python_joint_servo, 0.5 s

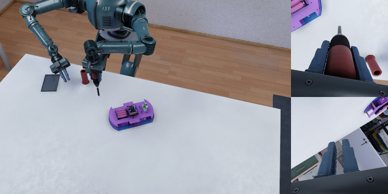R joints 85 42 -116 109 -15 -11 -60, 487 -14 90, 45 78 -43, -69 62 39, 12. L joints 96 44 -82 88 94 -103 51, 507 236 234, -1 0 -100, 11 -99 0, 35. Torso joints 333. Base. Camera 1404 1029 1378, -59 -32 -74, -48 88 0
right.servo_j([1.477, 0.736, -2.021, 1.909, -0.254, -0.184, -1.041])
right.gripper.move(0.012)
left.servo_j([1.675, 0.760, -1.423, 1.527, 1.647, -1.795, 0.895])
left.gripper.move(0.035)
torso.move(0.333)
base.move(0.000, 0.000, 0.000)

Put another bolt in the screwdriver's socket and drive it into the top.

right.servo_j([1.850, 0.617, -2.315, 2.074, 0.434, -0.534, -0.898])
left.servo_j([1.621, 0.907, -1.413, 1.468, 1.590, -1.775, 0.479])
left.gripper.move(0.000)
torso.move(0.324)
